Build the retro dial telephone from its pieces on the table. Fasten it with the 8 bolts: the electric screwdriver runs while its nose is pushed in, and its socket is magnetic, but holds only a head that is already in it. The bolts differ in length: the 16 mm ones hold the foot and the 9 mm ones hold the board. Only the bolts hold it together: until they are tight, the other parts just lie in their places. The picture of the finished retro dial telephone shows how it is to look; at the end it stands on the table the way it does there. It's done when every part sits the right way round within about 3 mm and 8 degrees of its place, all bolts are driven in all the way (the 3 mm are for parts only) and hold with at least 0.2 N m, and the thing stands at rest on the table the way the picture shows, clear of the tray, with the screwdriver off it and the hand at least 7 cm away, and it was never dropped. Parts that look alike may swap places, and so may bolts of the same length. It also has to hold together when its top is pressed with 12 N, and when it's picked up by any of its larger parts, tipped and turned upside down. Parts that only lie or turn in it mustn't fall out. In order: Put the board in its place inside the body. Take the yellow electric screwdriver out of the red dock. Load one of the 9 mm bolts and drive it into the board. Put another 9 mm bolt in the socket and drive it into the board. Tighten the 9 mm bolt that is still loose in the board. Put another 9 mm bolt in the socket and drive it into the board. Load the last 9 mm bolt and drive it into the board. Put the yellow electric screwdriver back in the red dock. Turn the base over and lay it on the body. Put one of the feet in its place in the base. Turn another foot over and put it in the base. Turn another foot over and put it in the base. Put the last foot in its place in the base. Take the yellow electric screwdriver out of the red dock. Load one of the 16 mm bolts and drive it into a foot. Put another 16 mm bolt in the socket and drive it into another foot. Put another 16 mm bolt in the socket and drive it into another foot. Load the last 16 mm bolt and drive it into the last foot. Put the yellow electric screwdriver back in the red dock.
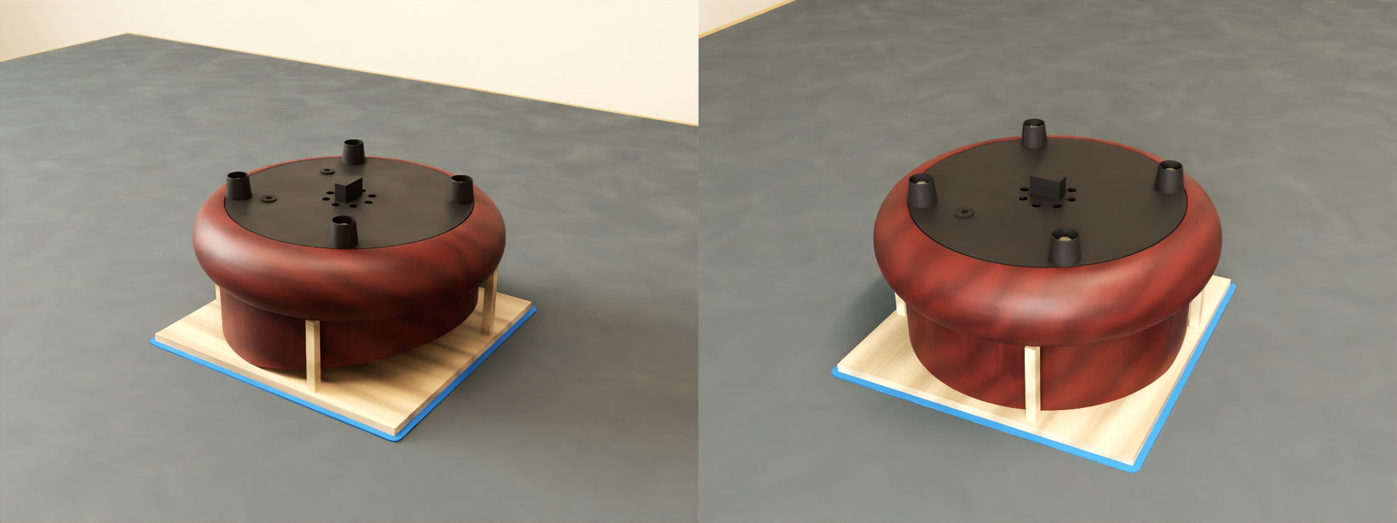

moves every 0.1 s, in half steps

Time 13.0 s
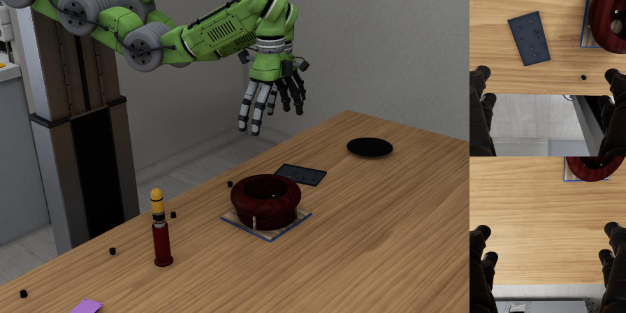C525 R517617559500600499569501572126t518426647i518574647m482574647r482426647e450582586 L530649667500600500430500428126t518574647i518426647m482426647r482574647e458610683

R495498502 L497498501
hold
R494496499
hold
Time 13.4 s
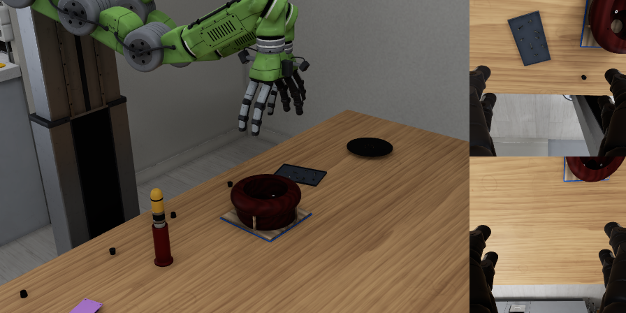C525 R517617559500600499569501572126t518426647i518574647m482574647r482426647e450582586 L530649667500600500430500428126t518574647i518426647m482426647r482574647e458610683

L496498498
hold
hold
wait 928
R495502502
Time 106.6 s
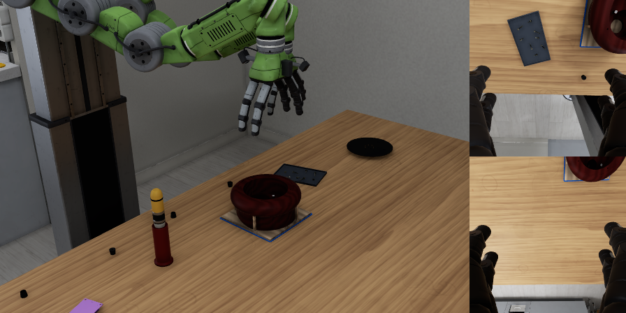C525 R517617559500600499569501572126t518426647i518574647m482574647r482426647e450582586 L530649667500600500430500428126t518574647i518426647m482426647r482574647e458610683

R495510502 L497496501
R496520500e501522498 Le505508498
R496528500e501534498
R494532499e501536498
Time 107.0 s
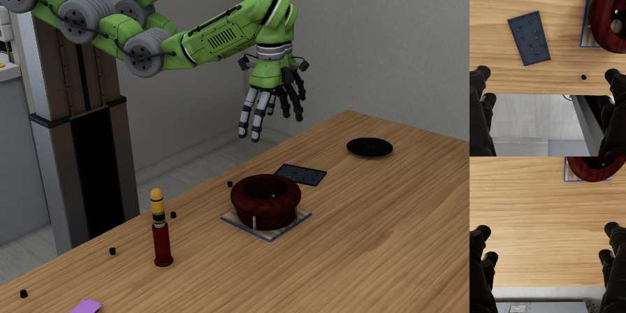C525 R517622559499600499569501572126t518426647i518574647m482574647r482426647e450586586 L530649667500600500430500428126t518574647i518426647m482426647r482574647e459612683

R496530500e501534498
R496532500e501534498
R496532500 L496500500
R496526500e500528500
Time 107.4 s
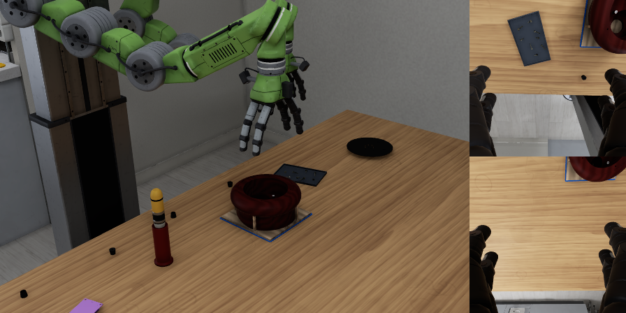C525 R517629559499600499569501572126t518426647i518574647m482574647r482426647e450593586 L530649667500600500430500428126t518574647i518426647m482426647r482574647e459613683

R493520501
R493514501e501522498
R496502500
hold
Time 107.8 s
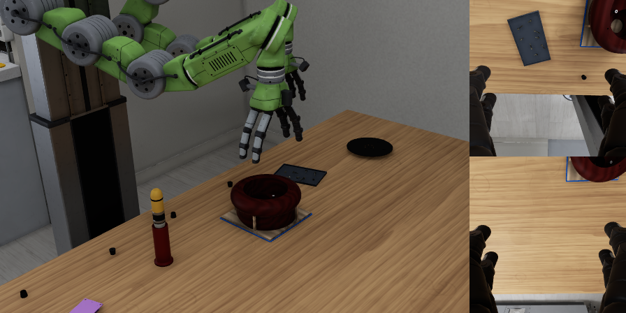C525 R517633559499600499569501572126t518426647i518574647m482574647r482426647e450598586 L530649667500600500430500428126t518574647i518426647m482426647r482574647e460614683

hold
hold
hold
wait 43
R494500499498498499500
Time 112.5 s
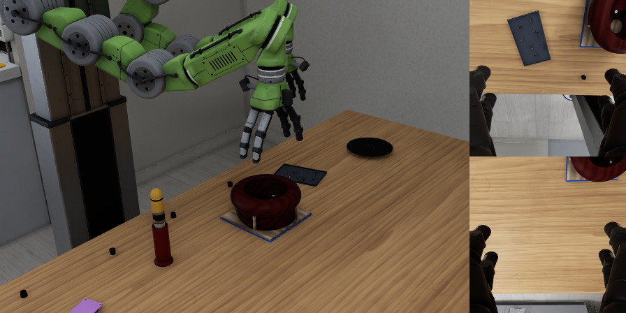C525 R517633559500600499569501572126t518426647i518574647m482574647r482426647e450597586 L530649667500600500430500428126t518574647i518426647m482426647r482574647e460614683

R492506494496498500500
R489510491493496501500
R488514488490492502500
R486518483485490504500
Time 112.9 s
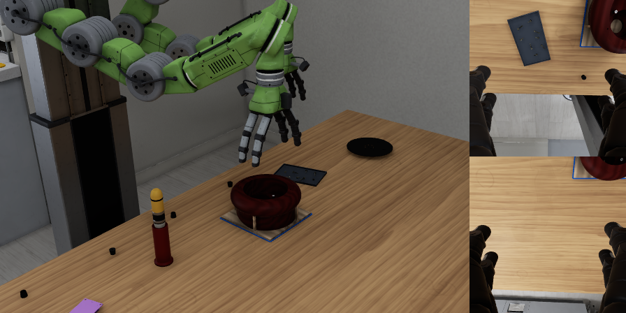C525 R516635557499600494566506575126t518426647i518574647m482574647r482426647e449600587 L530649667500600500430500428126t518574647i518426647m482426647r482574647e460614683

R486522478482490505500
R485524476480486504500
R484526473476484505500
R483526468473482506500
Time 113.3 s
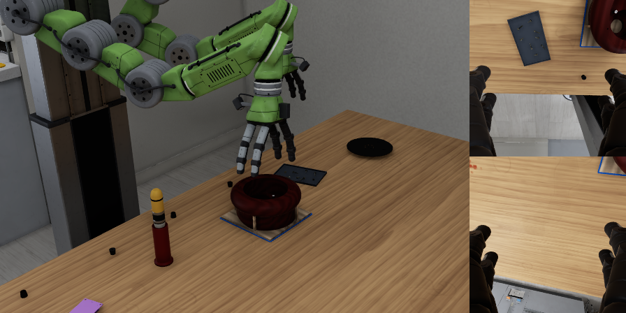C525 R513641550496598478558520579126t518426647i518574647m482574647r482426647e447605589 L530649667500600500430500428126t518574647i518426647m482426647r482574647e460614683

R485528465471480507500
R486526463469478506500
R486524463466474507500
R488520462462472507500
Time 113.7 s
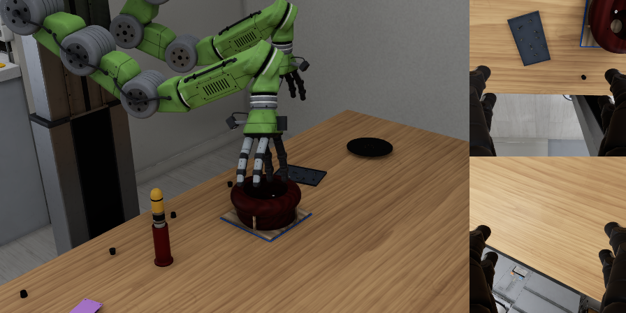C525 R511646542497590456542541581126t518426647i518574647m482574647r482426647e443613593 L530649667500600500430500428126t518574647i518426647m482426647r482574647e460614683

R494516464459470508500
R497510468459468508500
R500504471457466507500
R505500478453462507500
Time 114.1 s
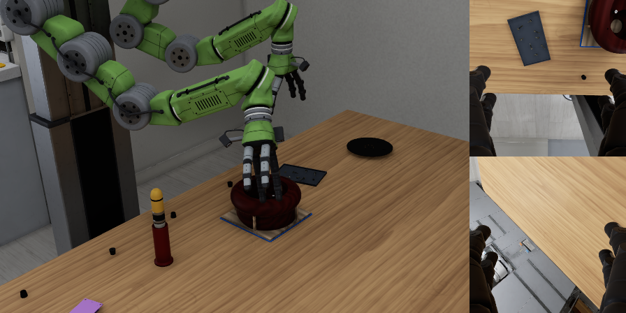C525 R511648534505572431520567572126t518426647i518574647m482574647r482426647e436622598 L530649667500600500430500428126t518574647i518426647m482426647r482574647e460614683

R510494487453460507500
R514488498451458507500
R517484510449456506500
R519480522449454506500
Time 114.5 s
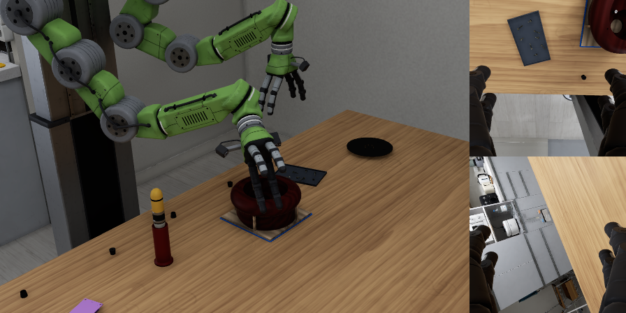C525 R516645532526545415496589545126t518426647i518574647m482574647r482426647e425632603 L530649667500600500430500428126t518574647i518426647m482426647r482574647e460614683

R520478533450452504500
R518482539451454502500
R514490541452456499500
R513500545456456496500
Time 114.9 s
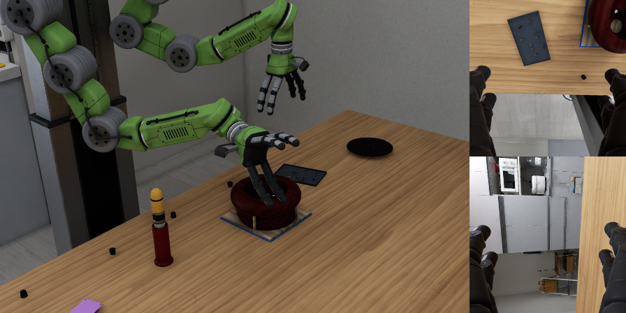C525 R521641541555515417484598507126t518426647i518574647m482574647r482426647e412641608 L530649667500600500430500428126t518574647i518426647m482426647r482574647e460614683

R514508552459454499500
R523510561457450507500
R540500568445448519500
R560482573425448530500
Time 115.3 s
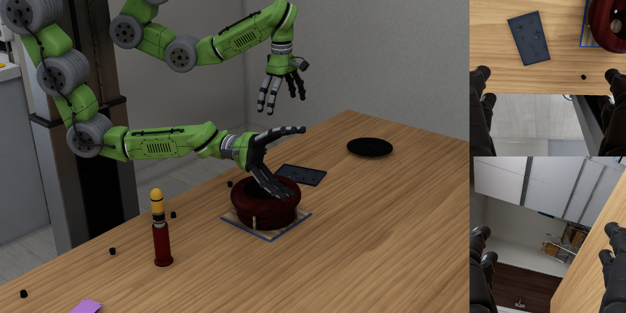C525 R528641555581495441481592467126t518426647i518574647m482574647r482426647e402644609 L530649667500600500430500428126t518574647i518426647m482426647r482574647e460614683

R578466574404448538500e529480484
R585458575387450542500
R577464574377454539500e550466476
R564482572374454536500
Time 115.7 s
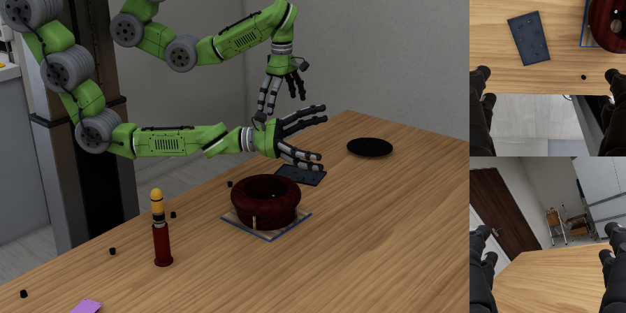C525 R546635573598491481485530406126t518426647i518574647m482574647r482426647e411639606 L530649667500600500430500428126t518574647i518426647m482426647r482574647e460614683

R549494568374452531500e549458474
R531512558376450528500
R516520547378446524500e543452473
R499534532382444524500e541448472
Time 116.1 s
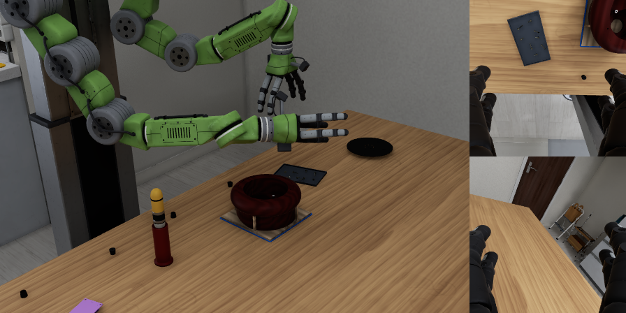C525 R554638587597513518522441422126t518426647i518574647m482574647r482426647e420631601 L530649667500600500430500428126t518574647i518426647m482426647r482574647e459613683

R486538518385440521500e538444473 Le503506499
R471544502394438523500e536448474
R458540486402436522500e534446473
R449532473417436524500e532444473
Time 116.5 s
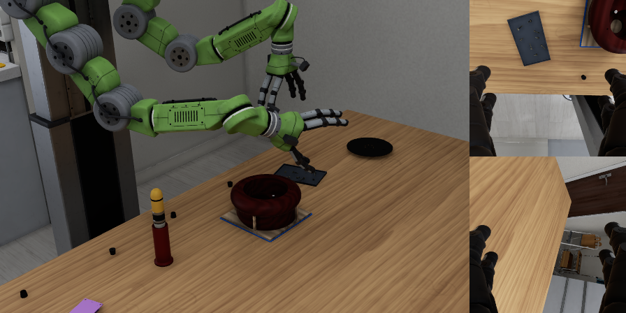C525 R550647589582546533551414493126t518426647i518574647m482574647r482426647e426620596 L530649667500600500430500428126t518574647i518426647m482426647r482574647e460613683

R442520463433442527500e532442473
R440504453449452532500e532440473 Le503506499
R440490447463462534500e533438471
R439480444471470535500e531436470
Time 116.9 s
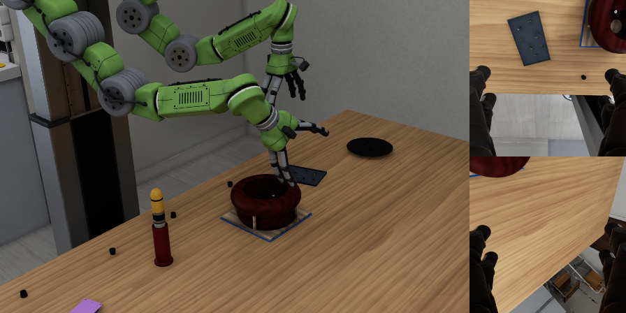C525 R535651579552579533557439555126t518426647i518574647m482574647r482426647e432608590 L530649667500600500430500428126t518574647i518426647m482426647r482574647e460614683

R438472442476476535500e527436473
R437466439478480534500e525438474
R435464440481482533500e522442475
R435466445484484532500e518444480
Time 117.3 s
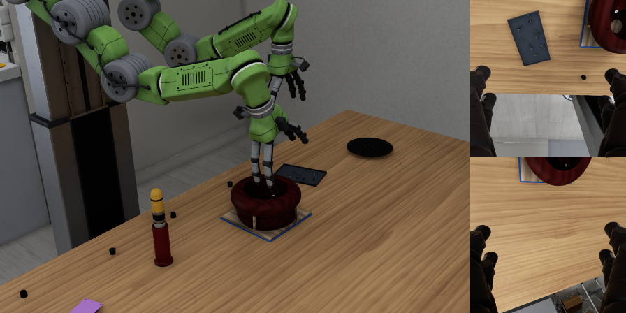C525 R521646567526593525559465573126t518426647i518574647m482574647r482426647e436598585 L530649667500600500430500428126t518574647i518426647m482426647r482574647e459613683

R434472451484484530500e512444483
R434480457485484528500e506448487
R438486463489486526500e501450492
R441490469490488522500e499454493
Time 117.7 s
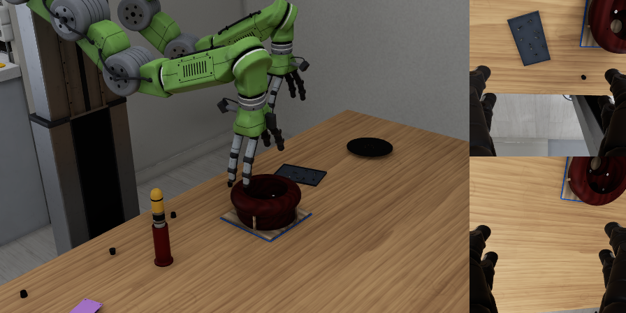C525 R508642557505598518556483581126t518426647i518574647m482574647r482426647e438594582 L530649667500600500430500428126t518574647i518426647m482426647r482574647e459613683

R449492473491488520500e497456497
R452496476492488518500e496456498
R458496481493490515500e494460499
R463496486495492511500e493462501
